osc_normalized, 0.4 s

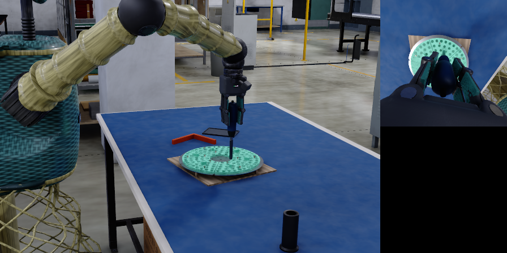R 724 -156 207, 0 0 -100, -99 -15 0, 34. Base. Camera 370 -1765 646, 12 95 -27, 99 -13 0

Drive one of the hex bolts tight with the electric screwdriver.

[-0.007, 0.005, -0.059, 0.006, -0.009, 0.000, 0.57, 0.000, 0.000, 0.000]
